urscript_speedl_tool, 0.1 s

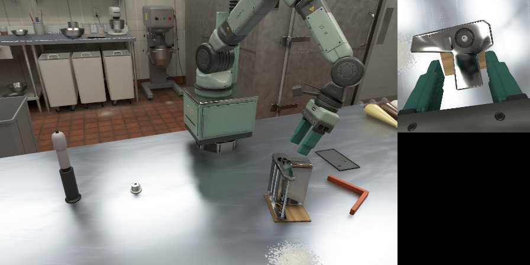R 292 363 666, -38 93 0, -1 0 100, 53. Camera 579, 1 44 90, 100 -1 0

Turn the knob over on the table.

speedl(in_tool([0.026, -0.002, 0.010, -0.01, 0.00, 0.02]), a=5)
rq_move(123)
